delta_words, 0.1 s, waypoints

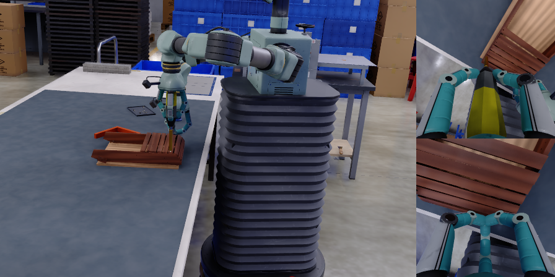R -92 577 1686, 0 99 -10, 26 10 96, 0, tips 0 -6 132, 5 3 132, -6 3 131. L -101 462 1545, 2 100 -2, -87 3 50, 27, tips 0 22 146, 19 -10 146, -19 -10 146. Base. Camera 652, 2 33 94, 100 -5 0

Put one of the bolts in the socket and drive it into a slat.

R down 1 tipaway 0t500507496i490495493m511494492 L right 2 up 4 close 15t500471483i470521476m529521478 B500500501
